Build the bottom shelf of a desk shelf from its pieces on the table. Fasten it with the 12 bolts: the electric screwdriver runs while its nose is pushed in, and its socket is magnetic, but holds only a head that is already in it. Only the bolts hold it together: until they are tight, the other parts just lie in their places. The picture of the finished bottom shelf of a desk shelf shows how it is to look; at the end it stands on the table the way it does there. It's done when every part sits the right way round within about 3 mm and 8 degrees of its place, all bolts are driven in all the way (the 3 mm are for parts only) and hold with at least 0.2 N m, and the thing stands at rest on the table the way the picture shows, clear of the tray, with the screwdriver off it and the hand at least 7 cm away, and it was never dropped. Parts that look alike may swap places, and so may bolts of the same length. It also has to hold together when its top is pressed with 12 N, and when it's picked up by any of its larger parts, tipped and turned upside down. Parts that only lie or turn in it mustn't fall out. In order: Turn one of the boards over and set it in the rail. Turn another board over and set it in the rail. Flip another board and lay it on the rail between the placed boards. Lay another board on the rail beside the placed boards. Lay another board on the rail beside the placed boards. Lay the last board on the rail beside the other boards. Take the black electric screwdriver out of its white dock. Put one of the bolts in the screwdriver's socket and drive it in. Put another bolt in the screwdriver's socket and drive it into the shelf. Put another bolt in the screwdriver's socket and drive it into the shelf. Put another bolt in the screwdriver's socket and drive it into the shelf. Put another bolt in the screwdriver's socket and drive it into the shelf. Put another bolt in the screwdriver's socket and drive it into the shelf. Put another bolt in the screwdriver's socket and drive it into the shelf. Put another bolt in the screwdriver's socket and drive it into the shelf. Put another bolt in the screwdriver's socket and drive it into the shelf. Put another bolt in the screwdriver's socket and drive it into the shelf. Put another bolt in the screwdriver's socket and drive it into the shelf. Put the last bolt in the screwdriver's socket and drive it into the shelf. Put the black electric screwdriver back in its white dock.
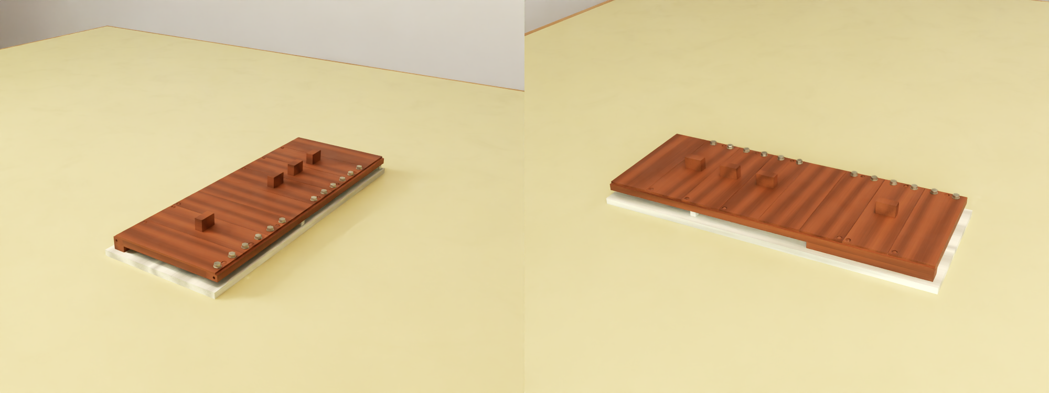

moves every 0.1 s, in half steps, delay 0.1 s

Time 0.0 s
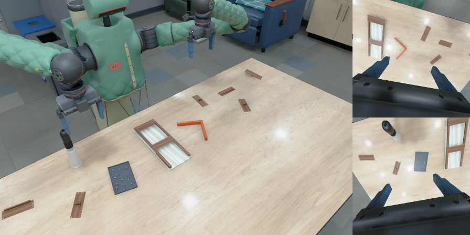C541 R422655418500600501578499562110e307593472 L526646525501600501578499563110e584646621

R499496504 L499498504
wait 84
R502498502
hold
Re514490490
hold
Re512482486 Le504494501
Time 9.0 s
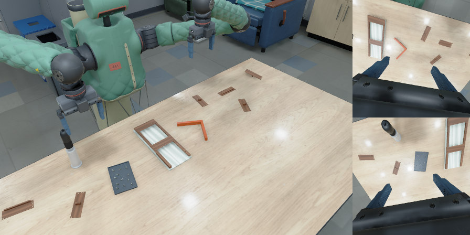C541 R423656417500600501578499562110e308593472 L526646525501600501578499563110e584646621

Re512480486 L502502502
R500496502e514474486
R499500504e515478484 Le504492501
Re515476484 L499498504e504488501
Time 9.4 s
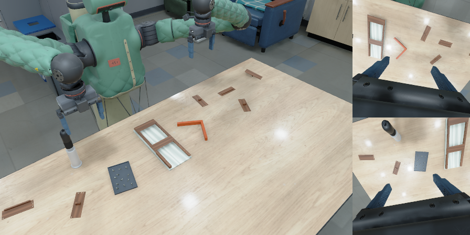C541 R422656417500600501578499562110e307588471 L526646525501600501578499563110e585643622

Re515474484 Le506488503
Re515472482 Le506488503
Re515470482 Le506484503
Re517470482 Le504484503
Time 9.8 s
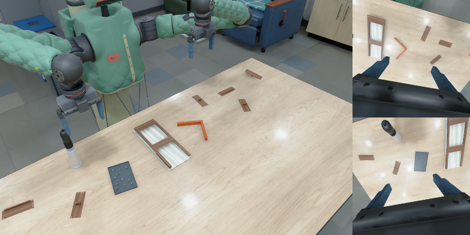C541 R422656417500600501578499562110e307583469 L526646525501600501578499563110e586639624

Re517468480 Le504484503
Re517468480 Le504484501
Re517466480 Le504482503
Re519466481 Le504482503
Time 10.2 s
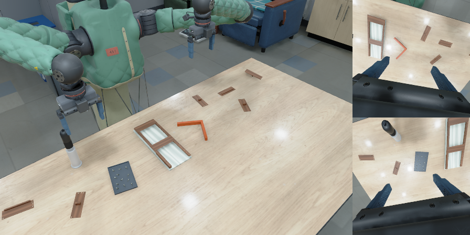C541 R422656417500600501578499562110e307576467 L526646525501600501578499563110e587634626

Re519466481 Le504482503
Re519468481 Le504484503
Re521468481 Le502484500
Re521472481 Le502484500
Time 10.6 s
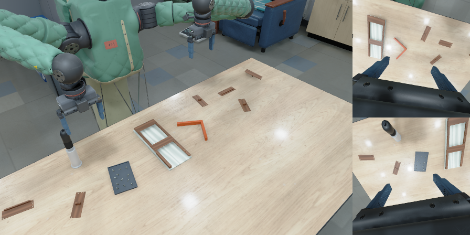C541 R422656417500600501578499562110e308569464 L526646525501600501578499563110e588629627

Re521474483
Re521474483 Le502486500
Re521478483
Re521480485
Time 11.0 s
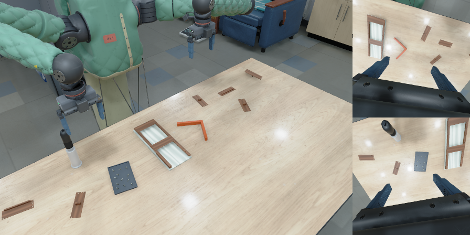C541 R422656418500600501578499562110e309563462 L526646525501600501578499563110e588625629

Re521482485 L500496502
R499494504
Re518488487 L499496504
hold
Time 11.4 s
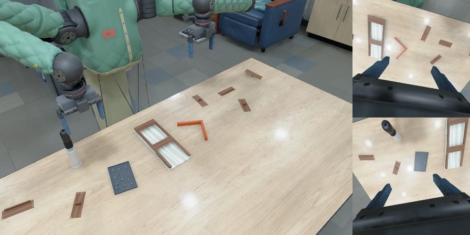C541 R422656418500600501578499562110e310559461 L526646525501600501578499563110e589622629

hold
hold
hold
hold
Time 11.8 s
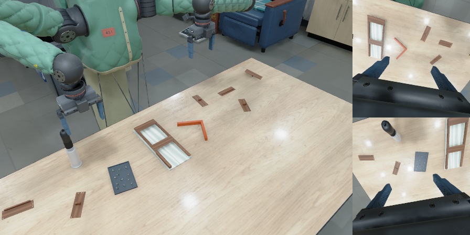C541 R422656418500600501578499562110e310558460 L526646525501600501578499563110e589621630

hold
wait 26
L503502507
L513516518
L524532530500498500500
